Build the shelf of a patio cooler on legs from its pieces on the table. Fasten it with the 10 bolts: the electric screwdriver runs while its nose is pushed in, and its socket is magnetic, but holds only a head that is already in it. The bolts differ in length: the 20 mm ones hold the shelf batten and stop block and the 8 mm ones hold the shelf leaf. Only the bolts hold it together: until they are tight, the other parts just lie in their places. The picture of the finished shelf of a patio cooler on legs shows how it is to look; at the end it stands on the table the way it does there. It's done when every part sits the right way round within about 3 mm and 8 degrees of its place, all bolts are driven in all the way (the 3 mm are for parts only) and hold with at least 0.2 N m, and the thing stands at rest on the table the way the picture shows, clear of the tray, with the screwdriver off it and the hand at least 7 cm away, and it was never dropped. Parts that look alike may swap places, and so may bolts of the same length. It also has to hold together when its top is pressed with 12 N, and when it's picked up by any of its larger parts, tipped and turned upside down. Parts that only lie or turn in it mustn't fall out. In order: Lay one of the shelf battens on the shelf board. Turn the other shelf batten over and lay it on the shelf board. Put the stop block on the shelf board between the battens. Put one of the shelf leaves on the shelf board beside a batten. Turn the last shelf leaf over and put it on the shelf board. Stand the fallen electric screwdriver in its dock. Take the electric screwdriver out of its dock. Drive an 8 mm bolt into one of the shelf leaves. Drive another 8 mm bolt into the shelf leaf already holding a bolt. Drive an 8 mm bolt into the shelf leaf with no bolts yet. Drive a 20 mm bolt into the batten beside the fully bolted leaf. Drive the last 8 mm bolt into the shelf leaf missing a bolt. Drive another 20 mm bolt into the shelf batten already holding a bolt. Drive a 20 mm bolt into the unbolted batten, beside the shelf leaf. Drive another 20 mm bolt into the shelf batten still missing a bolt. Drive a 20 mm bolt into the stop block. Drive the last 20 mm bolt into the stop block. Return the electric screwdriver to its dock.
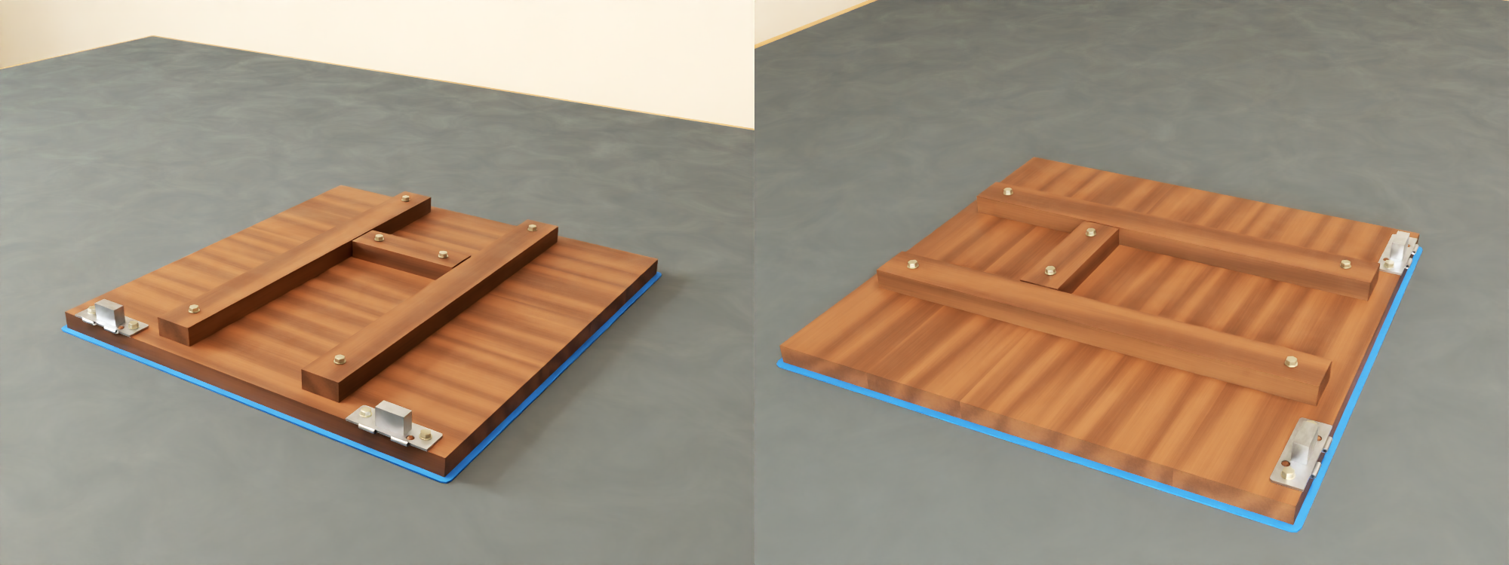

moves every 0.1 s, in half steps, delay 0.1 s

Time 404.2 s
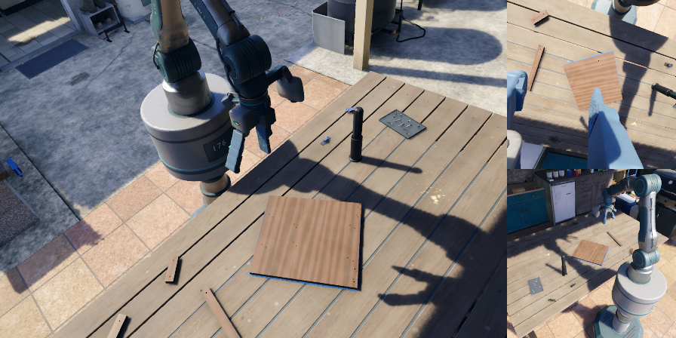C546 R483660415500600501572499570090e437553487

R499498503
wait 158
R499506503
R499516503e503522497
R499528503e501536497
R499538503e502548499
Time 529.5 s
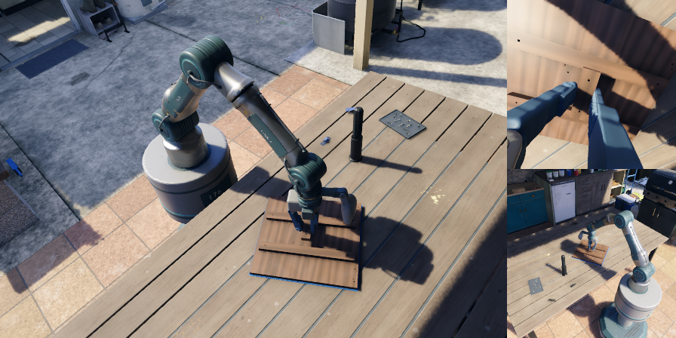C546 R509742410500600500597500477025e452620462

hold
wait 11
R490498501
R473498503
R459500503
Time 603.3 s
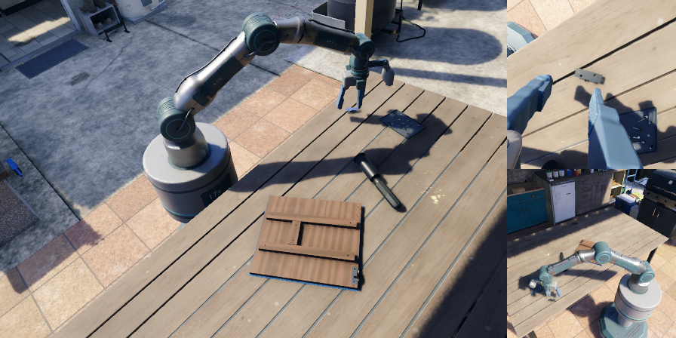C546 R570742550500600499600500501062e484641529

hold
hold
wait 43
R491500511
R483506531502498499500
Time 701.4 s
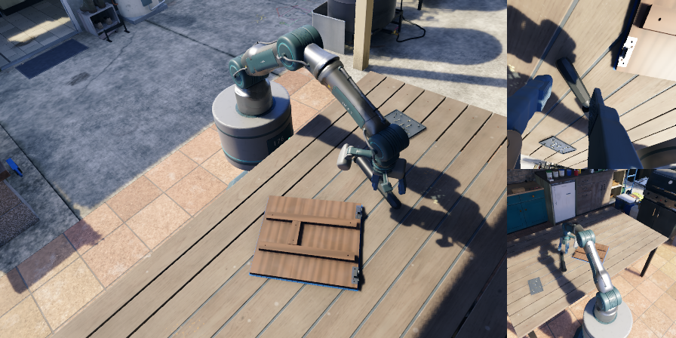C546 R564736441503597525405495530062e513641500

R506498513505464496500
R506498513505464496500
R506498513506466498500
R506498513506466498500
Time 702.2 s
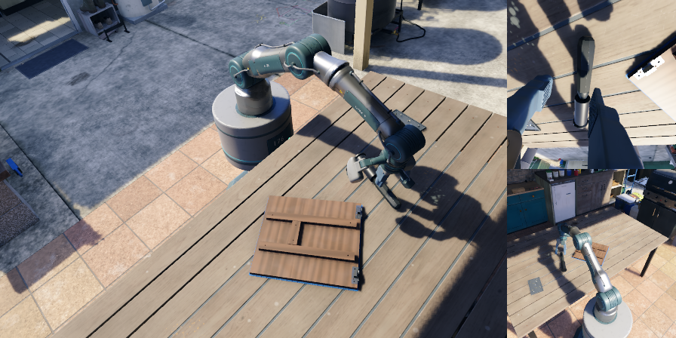C546 R567736445493594532402499480062e519648499

R502498506504482501500
R500498506503490501500
hold
hold
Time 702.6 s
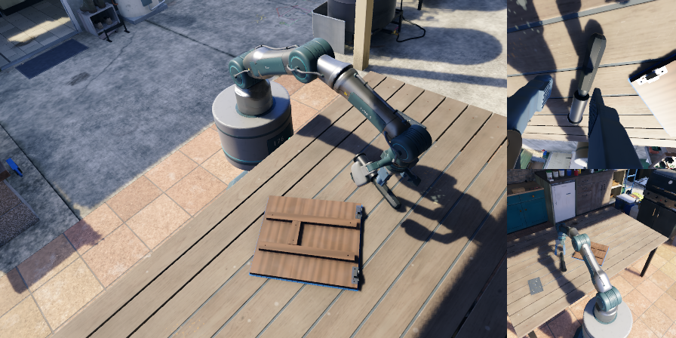C546 R568737446488593534406500467062e521651499

hold
hold
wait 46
R500502500497500499500
R498516494495498497500
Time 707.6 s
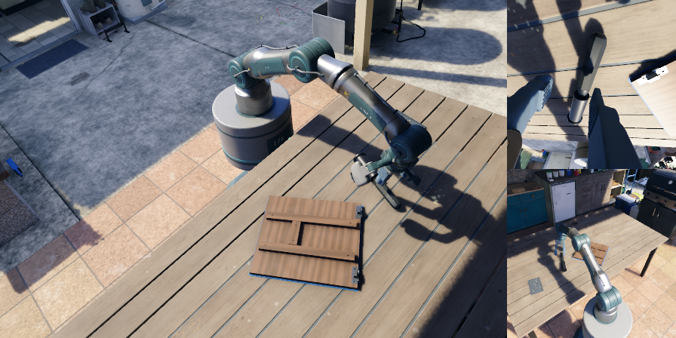C546 R568737446488593534406500467062e521651499

R497528491492498496500
R497534492
R499530496496500499500
R498528501
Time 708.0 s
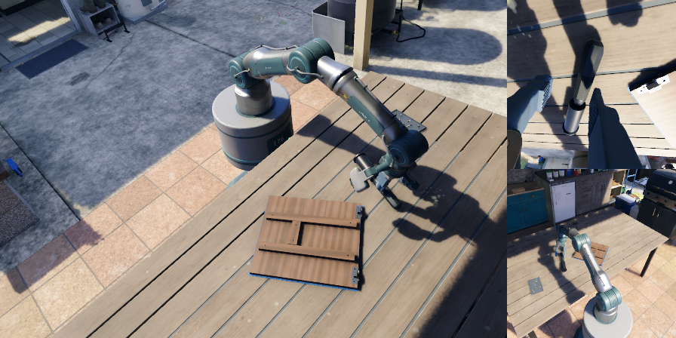C546 R568743444490595530406501466062e521651498

R499526503
R499524503
R499518503
R499508503
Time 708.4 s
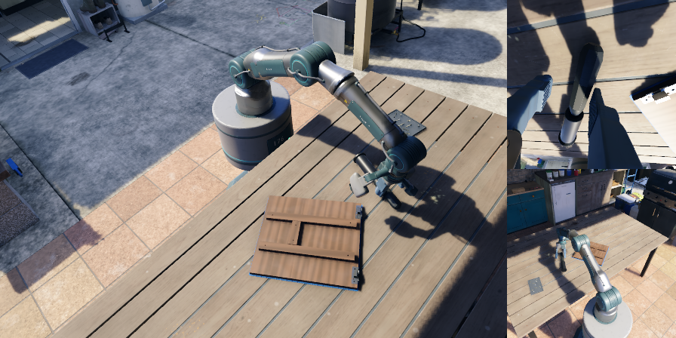C546 R568749444490595529406500466062e521654498

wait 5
R501498502
R501500504
R503502503
R501504504
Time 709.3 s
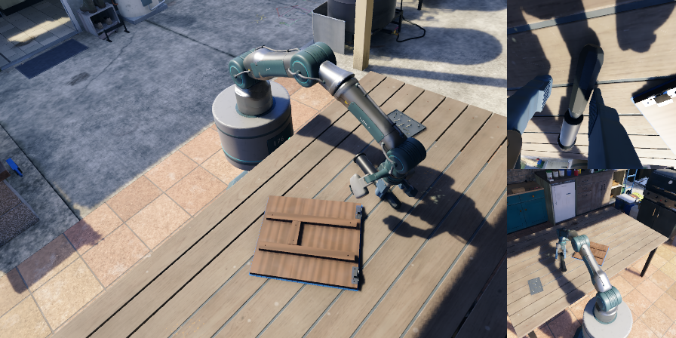C546 R568750444490595529406500466062e521654498

R501504502
R499504503
R501504502
R499504503
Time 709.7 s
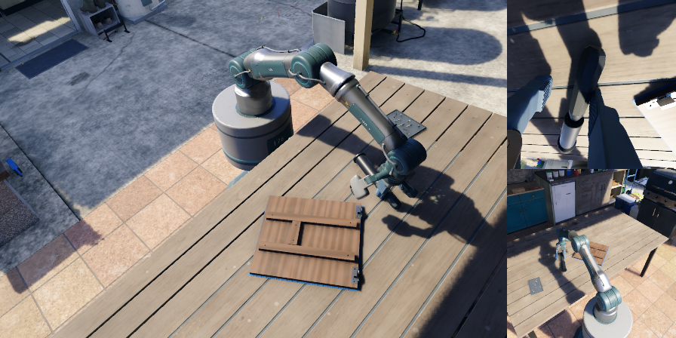C546 R568751444490595529406500466062e522655497

R499498503
hold
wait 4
R501498502500500500460
R500498500500500500460
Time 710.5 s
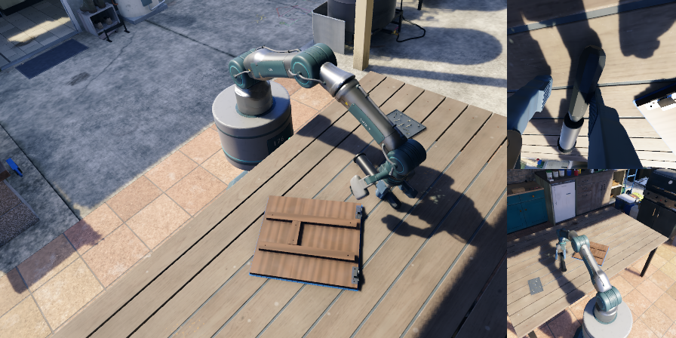C546 R568751444490595529406500466062e522655497

R500498500500500500460
R498498501499500498490
R499498503499500498490
R499498503500498500490
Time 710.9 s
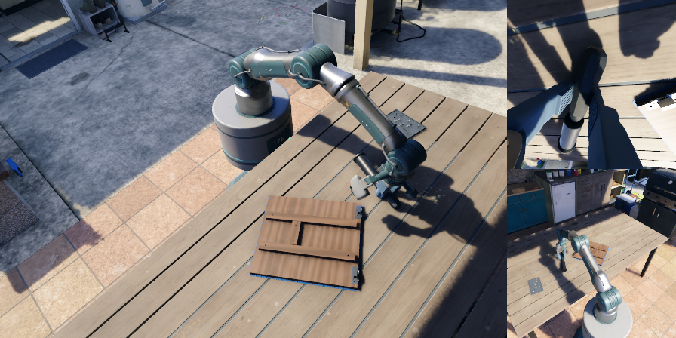C546 R568751444490595529406501466029e522655497

hold
hold
hold
hold
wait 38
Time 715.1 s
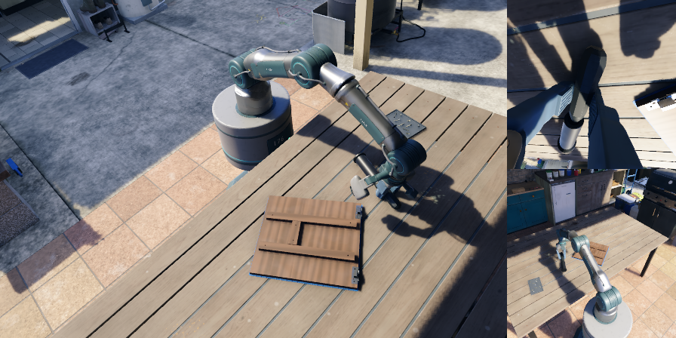C546 R568751444490595529406500466029e522655497

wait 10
R496494501497500499500
R494488500493504498500
R492480501488506496500
R490476501488504496500
R488474502489504498500
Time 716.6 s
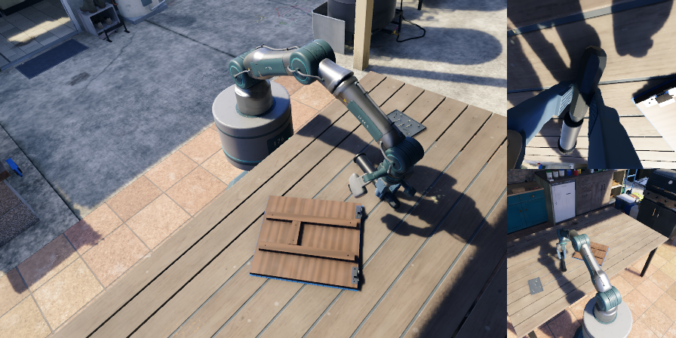C546 R568750444492596526405500468029e520650499

R486474503490504497500
R487470505488504496500
R487468506490504497500
R487470506490504497500
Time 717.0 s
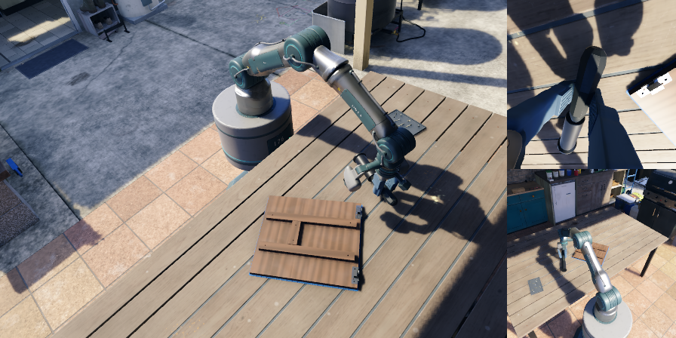C546 R566747444495598518404500473029e517642503

R488468508490504497500
R488468508490504497500
R491468510493504498500
R491470510493504498500
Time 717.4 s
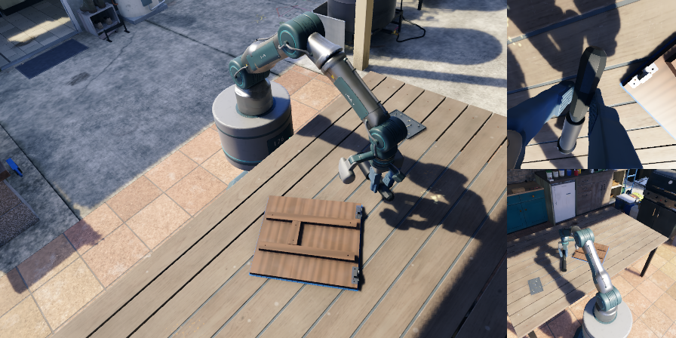C546 R563743444498600508403500478029e514633508

R491470510493504498500
R489470512493506498500
R489470512493506498500
R489468512495506497500
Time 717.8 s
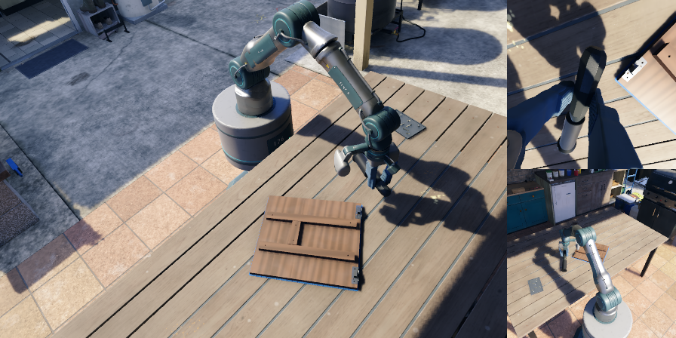C546 R561739445500600499402500482029e511627513

R490468514495506497500
R490466514493506498500
R491466516493506498500
R489466517493506498500
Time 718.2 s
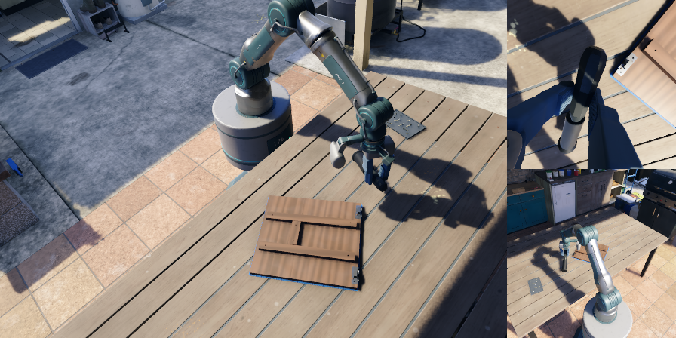C546 R559735447501600491401500487029e508621518

R489466517491508499500
R487466517489508499500
R487466519489508499500
R486466522489508499500
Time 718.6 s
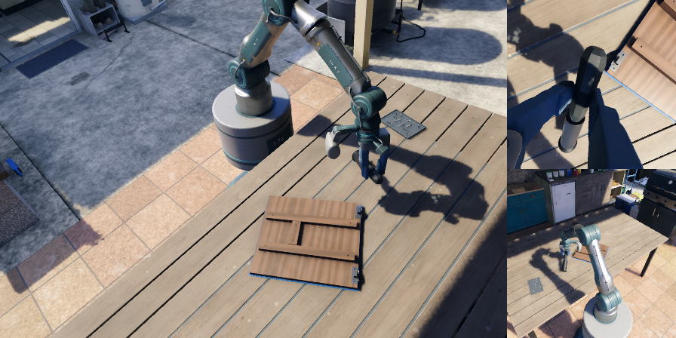C546 R557731449502598480400500493029e505615524

R489468523489508499500
R491468524489510499500
R491470524487510500500
R491472524488508502500
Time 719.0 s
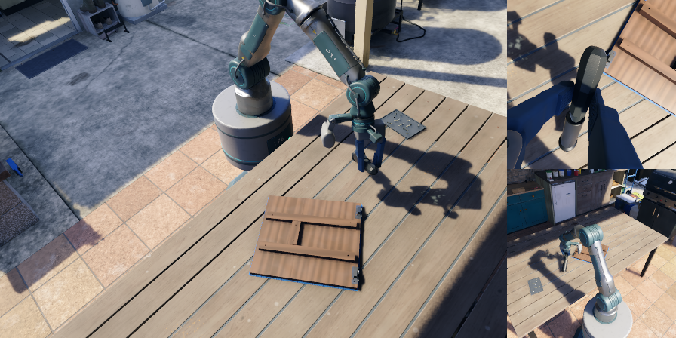C546 R555727452500595469400500500029e503610532

R489474525488508502500
R491476524488510502500
R492476526487510500500
R493478528488508502500
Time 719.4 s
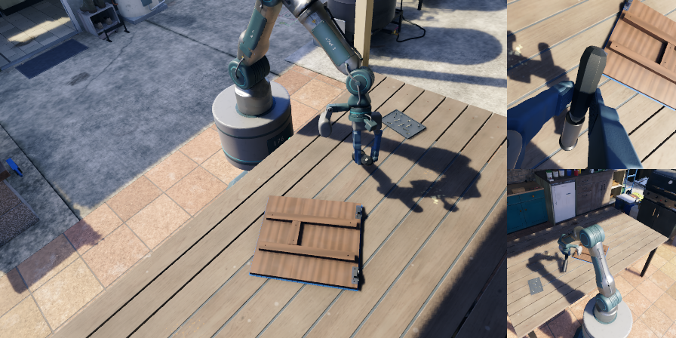C546 R553723456497591458400500507029e501607538

R495482529488508502500
R495484529487510505500
R495484529487510505500
R495486529487508505500
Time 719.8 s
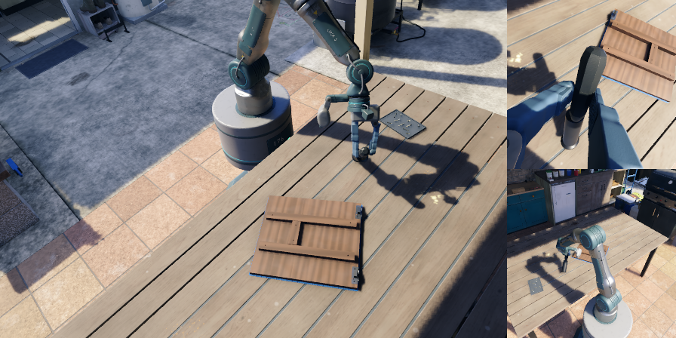C546 R552719460493585448401500514029e500605543

R495486529487508505500
R497488528487510505500
R496490527487510505500
R496490525487508505500
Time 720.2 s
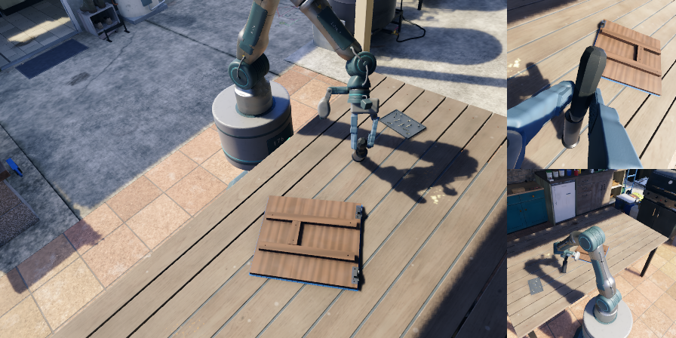C546 R551716465487578439402500521029e501604547

R496490525487508505500
R498490526485510507500
R500490525485510507500
R502492525485508505500
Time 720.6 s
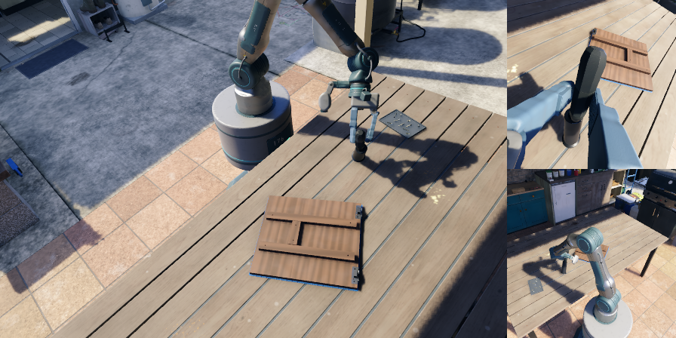C546 R551714470481571432404500527029e503604550

R504492524485506505500
R506494523485504505500
R507494521483504506500
R505492521483504506500
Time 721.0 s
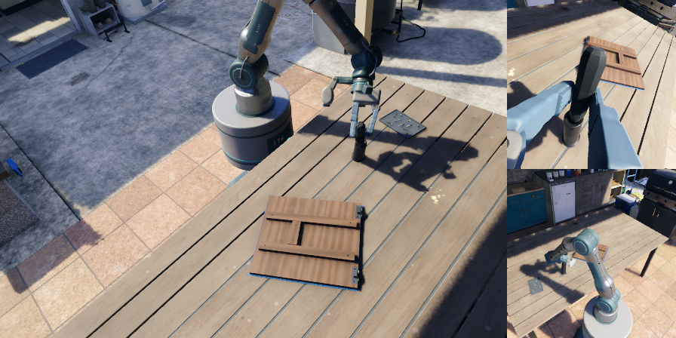C546 R552713475475562426405499531029e508605552

R506494519482504504500
R506494519482504504500
R506494519482502504500
R508494518483500506500
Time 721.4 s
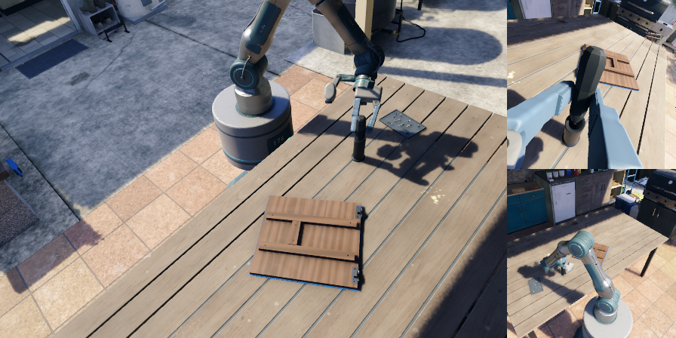C546 R553712480470552420406498534029e514608555

R508494518482500504500
R508494518482502504500
R508494518482500504500
R508496518484500503500
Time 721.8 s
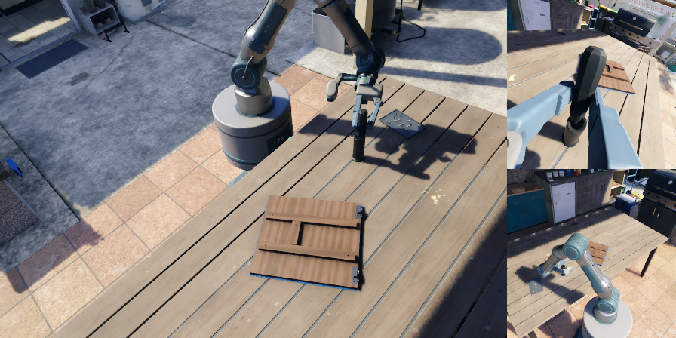C546 R555712485468541415406498534029e520611557

R506498519486500503500
R505498513490500501500
hold
hold
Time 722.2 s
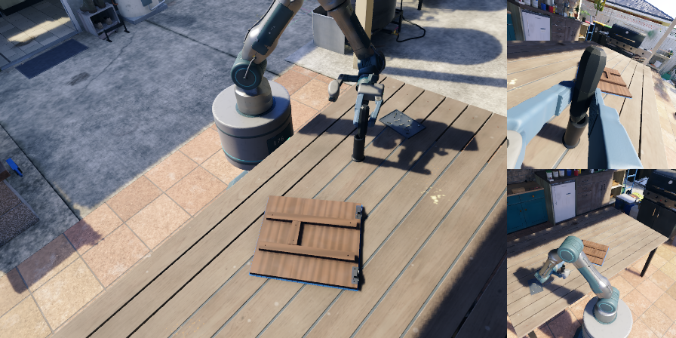C546 R557712488467530411406498534029e526614559

hold
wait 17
R498502501503500497500
R498504501
R498496501500500500500
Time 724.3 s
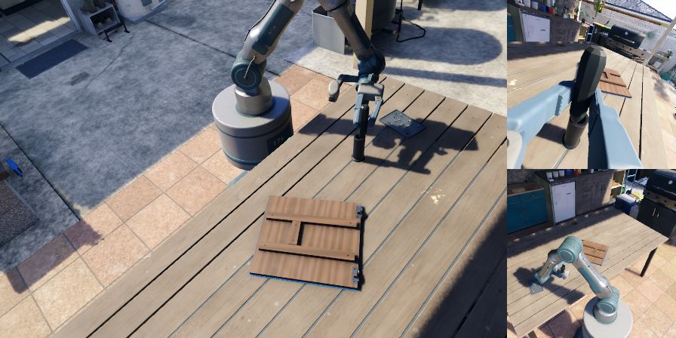C546 R557712488467530411406498535029e526615559

R498496501502500499500
hold
hold
hold
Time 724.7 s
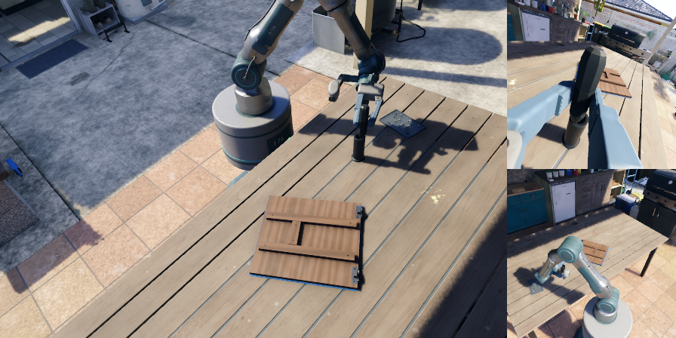C546 R557712488466531411406498535029e525614559

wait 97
R498498501501500497500
R494498500
R490496501
R488496502
R490496501
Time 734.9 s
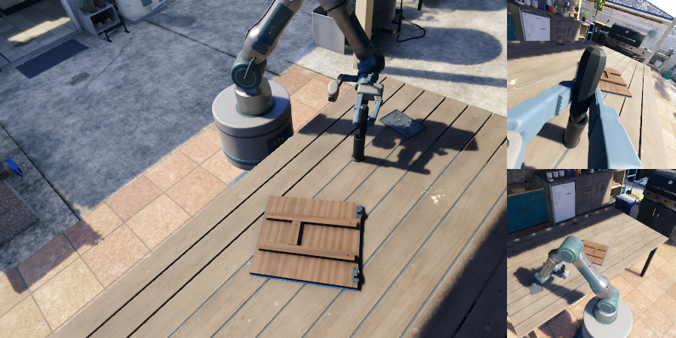C546 R556712488467532411406499534029e524614559

hold
hold
hold
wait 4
R496500501
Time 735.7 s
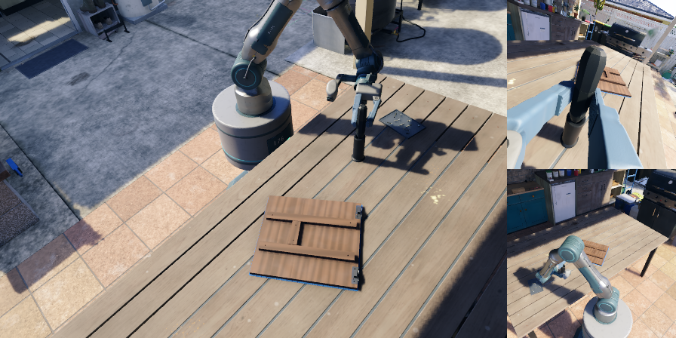C546 R555712488467532411406498535029e524613559

R496502501
R496502499
R497502499
R497502499
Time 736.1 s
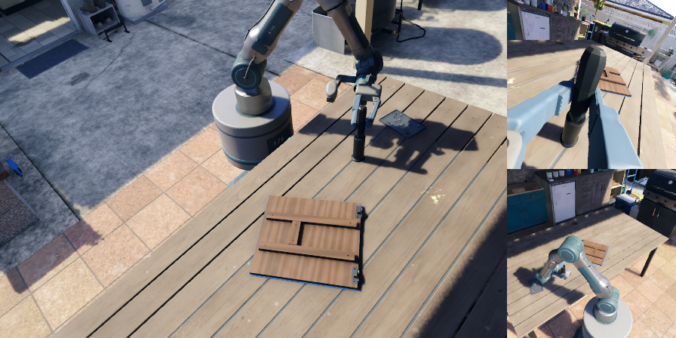C546 R555713488467532411406498535029e524614559

R498502501
R496502501
R496502501
R498502501
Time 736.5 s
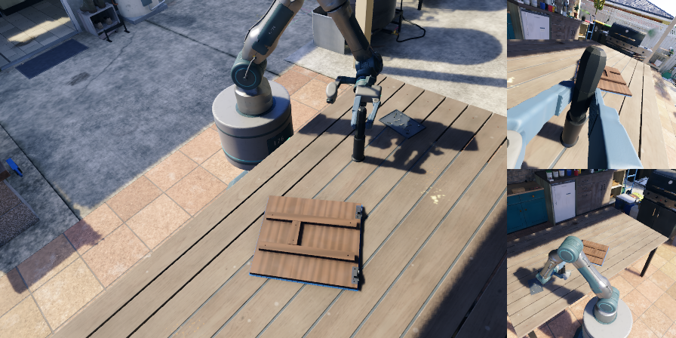C546 R555714488467532411406499535029e525614558

R498502501
R498496501
hold
hold
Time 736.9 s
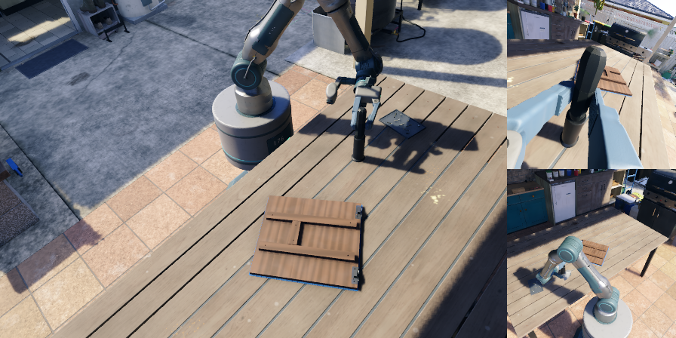C546 R555714488467532411406498535029e526615558

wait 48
R498498501499500498515
hold
hold
hold
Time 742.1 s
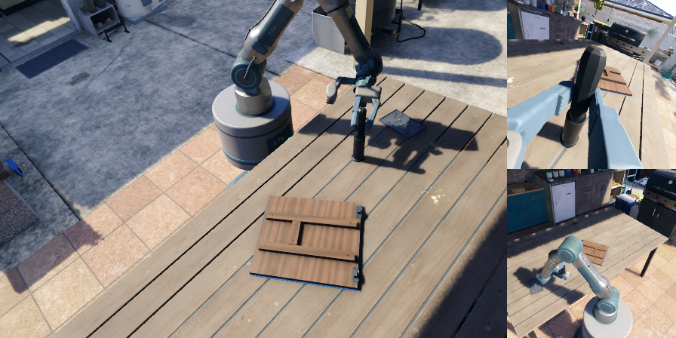C546 R555714488467531411406499535038e526615558

hold
R498498501
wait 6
R494498500
R491498499
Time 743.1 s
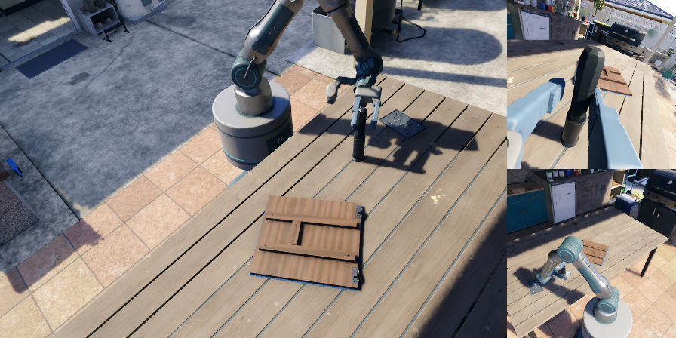C546 R555714488467532411406499535044e526615558

R488500496
R490500491
R495500491
R500500494
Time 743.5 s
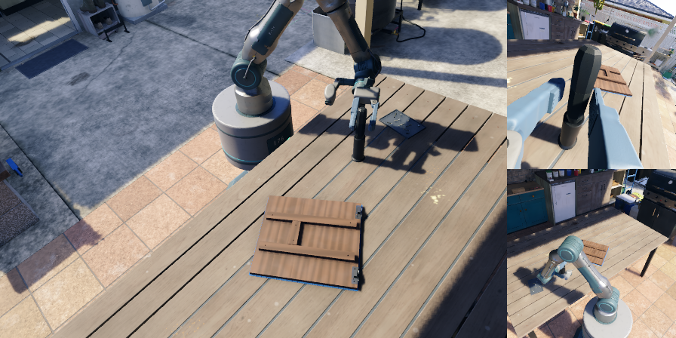C546 R554715487467532411406499535044e525614558

R502498499
hold
hold
R497498499
hold
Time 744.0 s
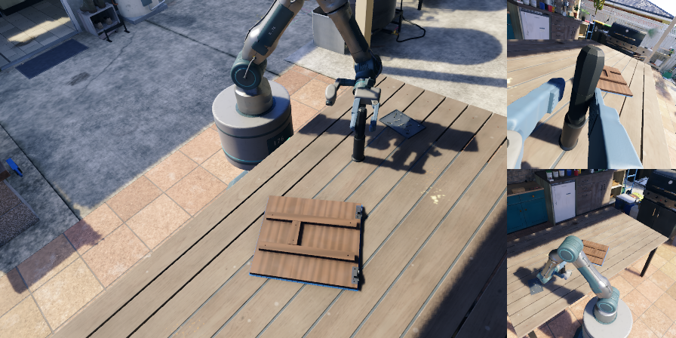C546 R554715487467532411406499535044e525615557

hold
R498498501500500500460
R498498501500500500460
R498498501500500500460
R498496501500500500468
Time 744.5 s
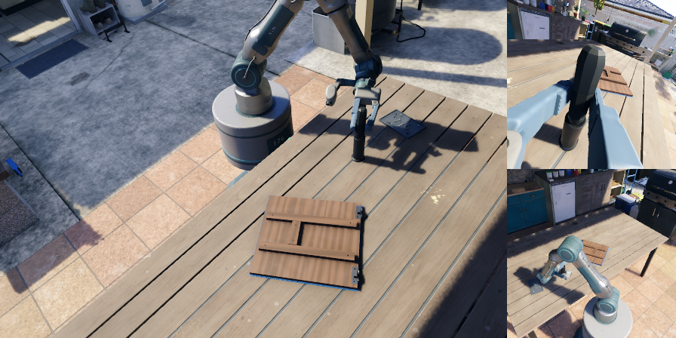C546 R554715486467532411406499535029e526615557

hold
R496498501
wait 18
R496496501
R498482501
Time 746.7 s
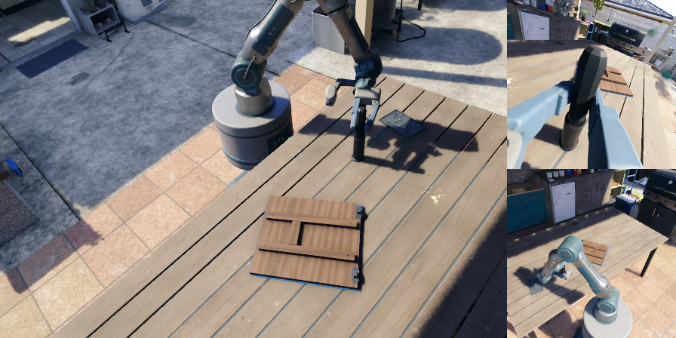C546 R554715487467531411406499535029e526615557

R498464501
R498450501
R498444501
R498436501
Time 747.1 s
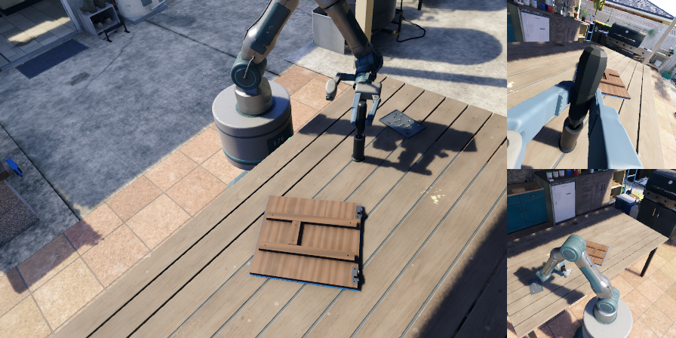C546 R554708487467532411406499535029e522612558

R498426501
R496420501
R496420501
R504424507497500499500
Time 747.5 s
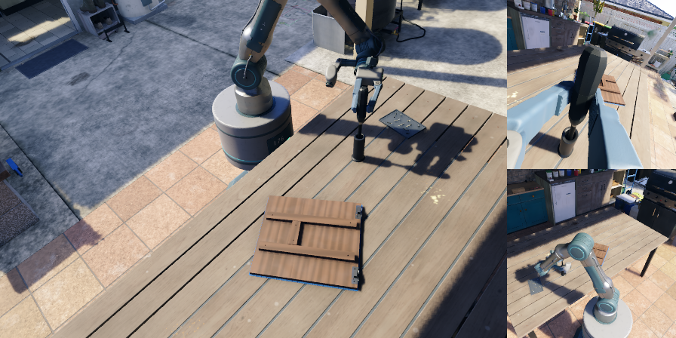C546 R554693487467532411406499535029e512606561

R518432517
R539448535
R555464549498500501500
R554476547
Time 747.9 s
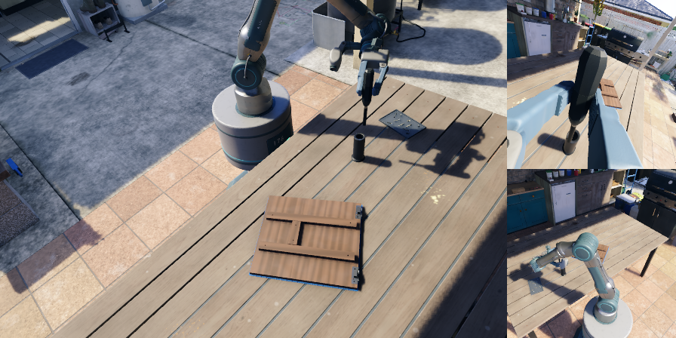C546 R560681492467532411406499534029e507603564

R541484535
R520490516
R504494505
hold
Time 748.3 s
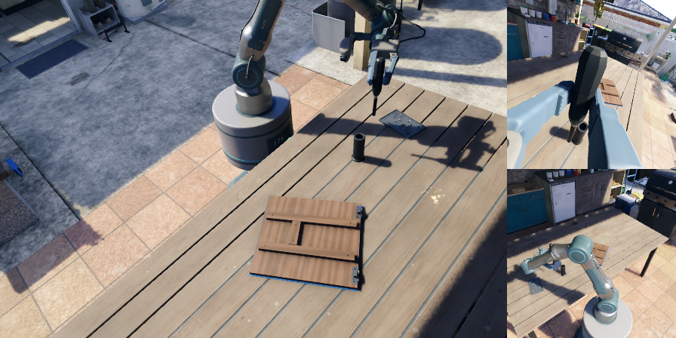C546 R568679498467531411406499535029e511605566

hold
hold
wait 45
R498500501502500499500
R499506498507502502500
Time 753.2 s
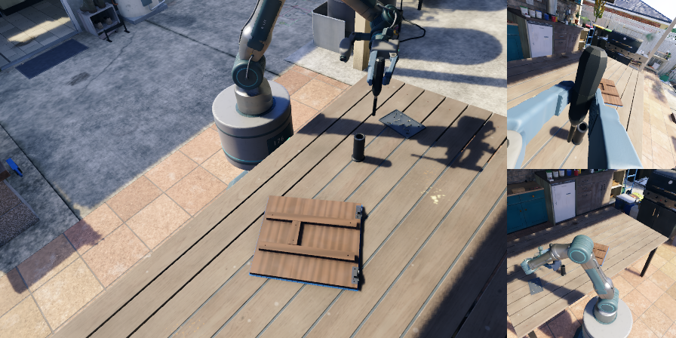C546 R568679498467531411406499534029e511605566

R503516495514502504500
R504528494522504503500
R504538494528504501500
R507542496531506498500
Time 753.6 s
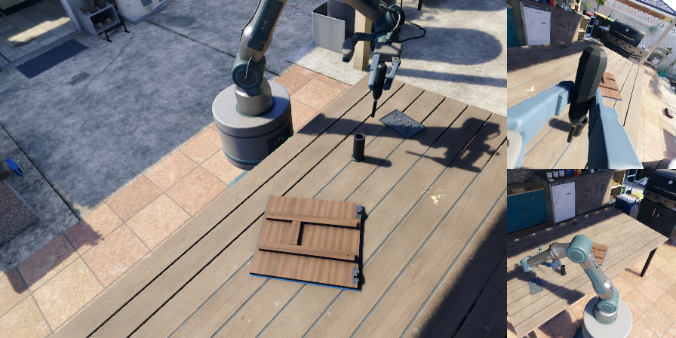C546 R569684497464541416407492536029e513606565

R509546495532506493500
R511548494530506490500
R509550495530506488500
R509552497530508483500
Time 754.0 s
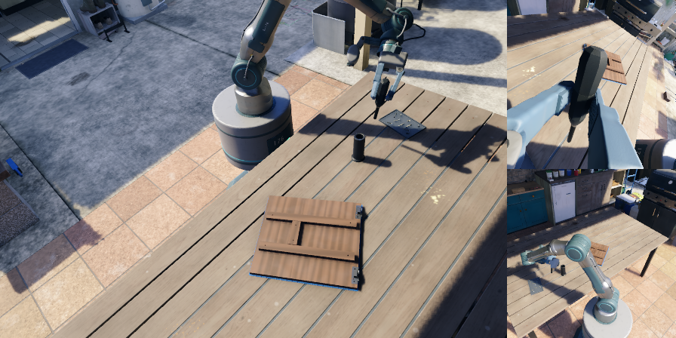C546 R571694496462560429408488538029e515608561

R512552498527508480500
R512552498524508477500
R509552497521508474500
R508548497517508475500
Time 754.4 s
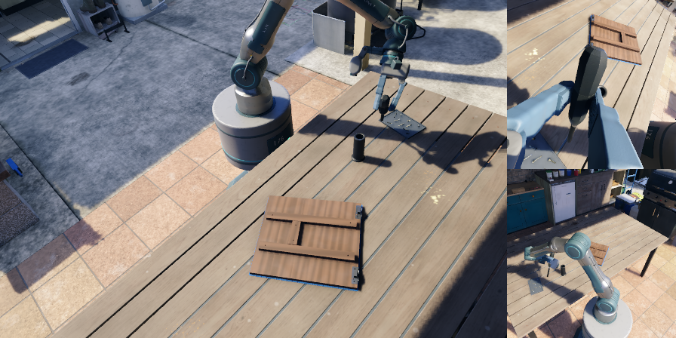C546 R574706495468577444409493542029e516609557

R509540501514506480500
R513532506509504489500
R514522510
R508510510
